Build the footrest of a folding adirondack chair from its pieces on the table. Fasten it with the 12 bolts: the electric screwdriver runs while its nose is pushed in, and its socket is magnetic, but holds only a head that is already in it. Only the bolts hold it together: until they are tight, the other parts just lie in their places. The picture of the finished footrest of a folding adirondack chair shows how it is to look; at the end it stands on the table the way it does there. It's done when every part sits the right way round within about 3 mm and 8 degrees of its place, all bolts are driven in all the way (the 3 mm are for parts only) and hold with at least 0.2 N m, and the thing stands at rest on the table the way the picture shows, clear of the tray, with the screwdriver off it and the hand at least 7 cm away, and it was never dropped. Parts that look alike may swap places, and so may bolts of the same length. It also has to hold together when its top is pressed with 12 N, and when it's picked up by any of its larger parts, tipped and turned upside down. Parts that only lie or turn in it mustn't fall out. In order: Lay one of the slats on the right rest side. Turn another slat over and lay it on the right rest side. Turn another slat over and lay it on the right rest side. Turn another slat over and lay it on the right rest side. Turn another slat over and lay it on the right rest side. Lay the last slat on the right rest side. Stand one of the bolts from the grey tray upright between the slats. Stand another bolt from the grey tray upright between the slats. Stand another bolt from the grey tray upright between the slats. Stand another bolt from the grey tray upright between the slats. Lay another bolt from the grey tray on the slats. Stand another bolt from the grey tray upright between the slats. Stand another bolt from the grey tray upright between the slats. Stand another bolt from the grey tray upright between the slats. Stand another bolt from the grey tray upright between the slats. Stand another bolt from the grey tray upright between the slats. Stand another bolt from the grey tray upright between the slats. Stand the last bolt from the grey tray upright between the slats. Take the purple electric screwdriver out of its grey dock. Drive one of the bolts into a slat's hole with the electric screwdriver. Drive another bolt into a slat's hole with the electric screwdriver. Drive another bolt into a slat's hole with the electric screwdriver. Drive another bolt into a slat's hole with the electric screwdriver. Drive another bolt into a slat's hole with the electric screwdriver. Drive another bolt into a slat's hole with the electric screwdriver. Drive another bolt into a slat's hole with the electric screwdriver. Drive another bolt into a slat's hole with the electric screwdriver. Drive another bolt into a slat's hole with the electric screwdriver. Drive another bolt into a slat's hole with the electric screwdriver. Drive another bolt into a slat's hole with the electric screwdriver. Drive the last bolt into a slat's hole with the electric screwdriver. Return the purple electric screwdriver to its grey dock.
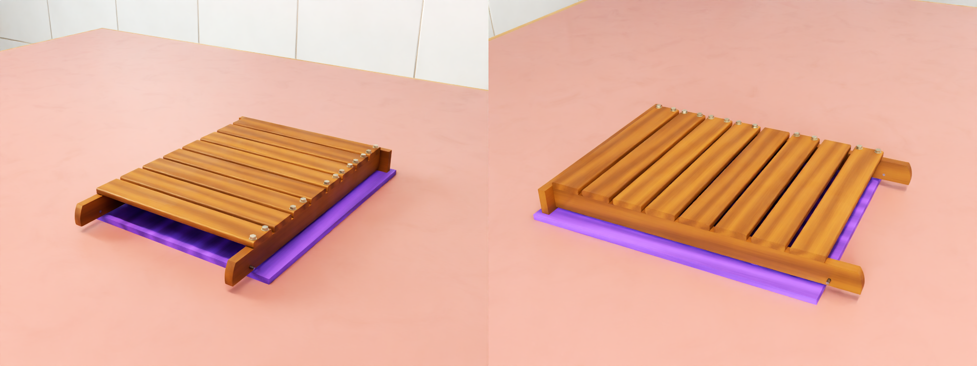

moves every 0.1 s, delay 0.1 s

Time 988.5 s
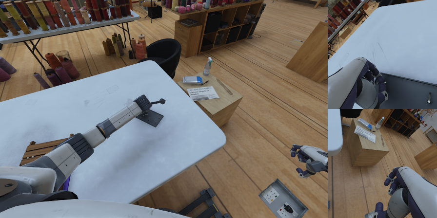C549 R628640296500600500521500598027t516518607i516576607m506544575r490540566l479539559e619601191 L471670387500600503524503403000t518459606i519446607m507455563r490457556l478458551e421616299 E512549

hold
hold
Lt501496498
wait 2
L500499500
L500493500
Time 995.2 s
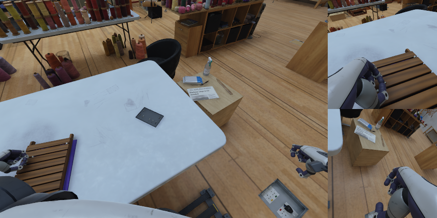C549 R628641296500600500521500598027t516518607i516576607m506544575r490540566l479539559e619601191 L345659304551585512523500403000t518459606i519447607m507455562r490457556l478458551e379600218 E512549

L497511498
L498510499
L499507499
L500505499
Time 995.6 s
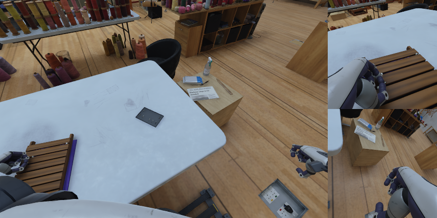C549 R628641296500600500521500598027t516518607i516576607m506544575r490540566l479539559e619601191 L344663303551585512524500403000t518459606i519447607m507455562r490457556l478458551e380601219 E512549

hold
L500501500t500497498i501505496
Lt500499499i501502498
Lt500501500i500499500
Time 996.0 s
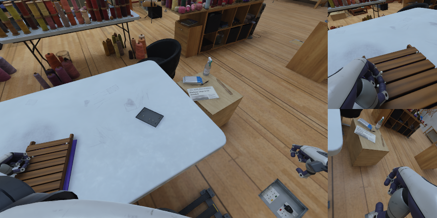C549 R628641296500600500521500598027t516518607i516576607m506544575r490540566l479539559e619601191 L344664303551585512524500403000t518459606i519447607m507455562r490457556l478458551e380602219 E512549

Lt500503500i500497500
Lt500505500i499495500
Lt500506500i499494500m500501504r500501504l500501502
Li499495501m500502507l500502505
